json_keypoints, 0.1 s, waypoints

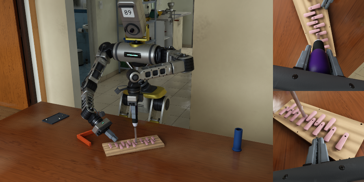R 524 98 32, 2 82 -57, 100 -3 0, 2. L 495 206 182, -1 1 -100, -97 -26 0, 34. Base. Camera 1817 891 829, -84 -43 -33, -45 89 -2
{"right": {"points": [520.8, -0.5, 100.7, 512.9, 98.3, 32.4, 534.7, 97.7, 32.3]}, "left": {"points": [496.1, 205.1, 302.3, 469.2, 199.0, 182.4, 521.6, 213.1, 182.2]}, "base": [0.0, 0.0, 0.000]}

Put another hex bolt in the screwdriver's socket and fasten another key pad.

{"right": {"points": [521.7, 1.1, 93.4, 512.9, 99.5, 24.4, 536.1, 98.9, 24.4]}, "left": {"points": [496.8, 205.9, 295.2, 475.1, 200.0, 175.3, 517.5, 211.7, 175.1]}, "base": [-0.6, 0.0, 0.000]}
